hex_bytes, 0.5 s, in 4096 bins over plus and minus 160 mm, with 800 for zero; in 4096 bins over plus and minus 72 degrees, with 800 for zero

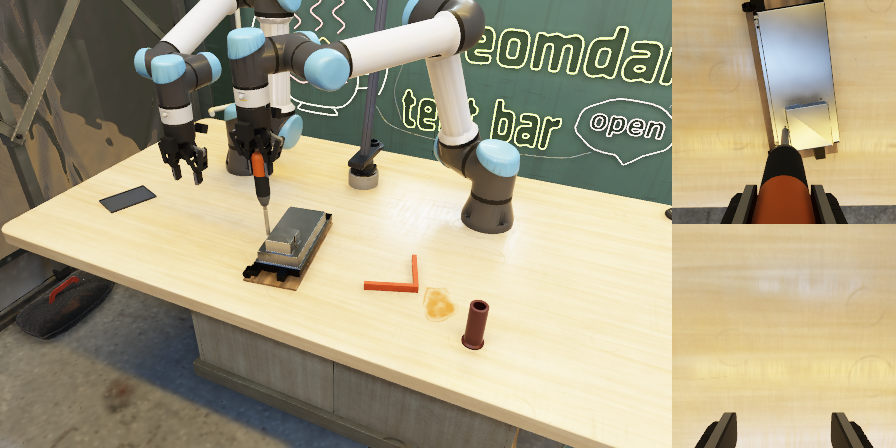R -387 609 1185, 0 100 0, 90 0 -43, 60. L -177 525 1070, 2 100 0, 90 -2 -43, 35. Camera 811, 0 54 84, 100 0 0

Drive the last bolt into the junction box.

8008008008008008004C97F77F88AC800800800B4E
